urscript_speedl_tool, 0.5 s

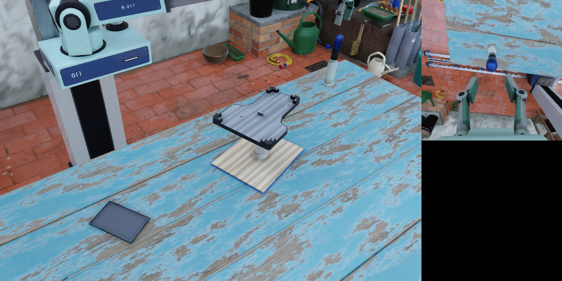R 522 582 1427, -2 100 4, -71 1 -70, 56. Base. Camera 878, 0 65 76, 100 0 0

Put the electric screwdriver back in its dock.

halt
